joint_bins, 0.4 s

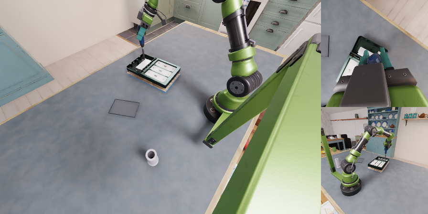R joints 14 37 10 68 3 66 -81, 591 0 204, 37 35 -86, 72 -69 2, 34. Camera 27 448 533, 36 -41 -84, -75 -67 0

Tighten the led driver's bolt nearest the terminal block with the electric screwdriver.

127 131 127 121 125 133 128 0
